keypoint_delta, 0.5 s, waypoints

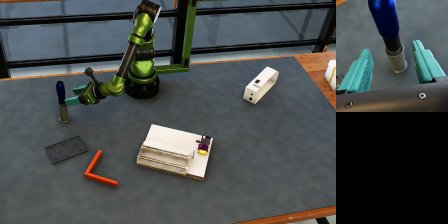R -312 1096 1250, -84 49 25, 28 0 96, 60. Camera 1243, 5 68 73, 100 -7 0

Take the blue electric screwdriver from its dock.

R450533515
